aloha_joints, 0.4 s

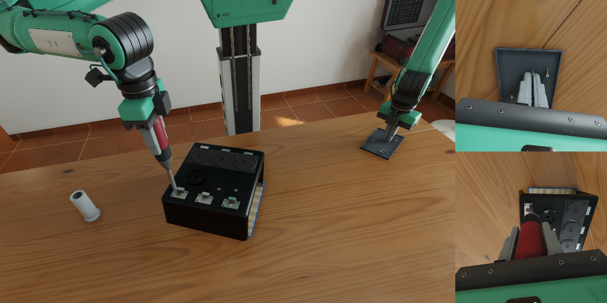R joints 67 58 -73 111 77 -91 -23, 534 -300 293, 1 0 -100, -97 26 -1, 36. L joints 55 72 -109 105 -123 45 167, 366 443 15, 0 0 -100, 89 46 0, 2. Torso joints 783. Camera 963 -194 624, -74 7 -67, 16 98 -8
[0.964, 1.249, -1.911, 1.835, -2.142, 0.779, 2.920, 0.01, 1.166, 1.005, -1.277, 1.941, 1.345, -1.597, -0.407, 0.33, 0.783]

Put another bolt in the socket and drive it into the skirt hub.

[0.963, 1.247, -1.911, 1.832, -2.142, 0.778, 2.920, 0.00, 1.159, 1.006, -1.278, 1.938, 1.343, -1.592, -0.410, 0.00, 0.783]
